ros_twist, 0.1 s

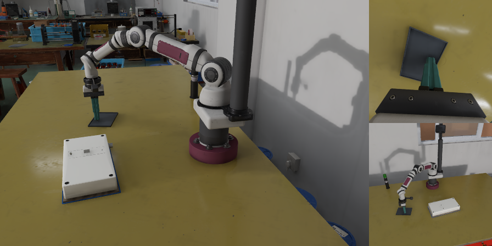R 405 -367 782, 0 0 -100, 100 4 0, 0. Camera 314 918 1303, -20 -89 -41, -97 22 0

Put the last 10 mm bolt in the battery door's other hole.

twist: {linear: {x: -0.008, y: -0.001, z: 0.005}, angular: {x: 0.00, y: 0.00, z: 0.00}}
gripper: {position: 0.000}
